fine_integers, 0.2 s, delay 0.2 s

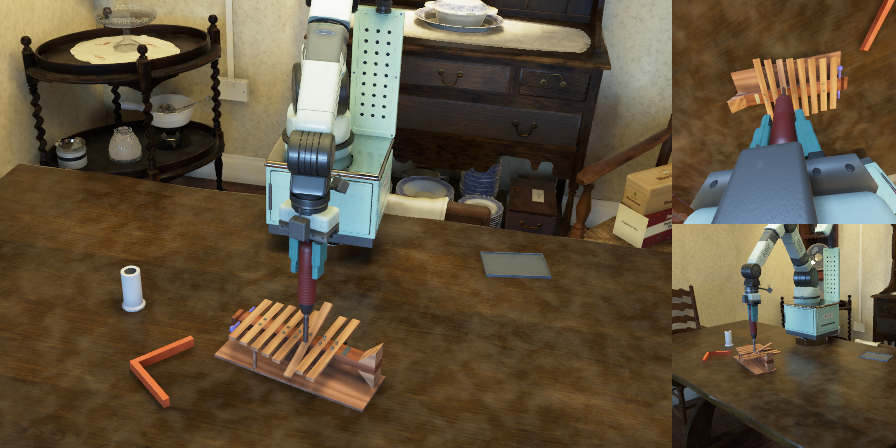R 461 58 229, 4 0 -100, -25 -97 -1, 32. Camera 1684 339 1072, -84 -16 -51, -21 98 4
46069,5777,22919,-31125,3931,-572,3220

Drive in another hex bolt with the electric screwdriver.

45707,5818,22324,-31149,3926,-114,0
